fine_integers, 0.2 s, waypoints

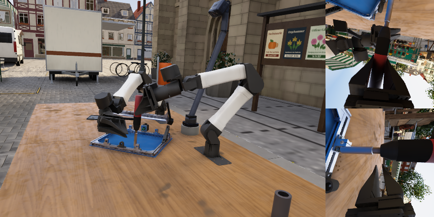R 419 211 96, -4 97 -23, -21 21 95, 13. L 365 191 178, 87 -33 -37, 35 94 -2, 31. Camera 655 1112 408, -39 -90 -21, -92 39 5
41949,21098,9566,-2935,23691,18860,1342,36523,19092,17825,3396,19243,-2560,3097

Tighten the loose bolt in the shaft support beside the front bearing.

41949,21098,9564,-2942,23684,18861,1343,36523,19092,17743,3399,19268,-2558,2097
